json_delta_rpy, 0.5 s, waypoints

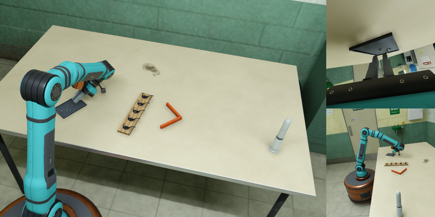R 542 289 39, -76 29 -58, -36 -93 0, 12. Base. Camera -185 -755 1199, 59 39 -71, 59 -80 5

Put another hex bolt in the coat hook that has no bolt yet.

{"arm": {"position": {"x": -19.6, "y": 6.3, "z": -13.9}, "rotation": {"roll": 0.5, "pitch": 0.4, "yaw": 1.0}}}
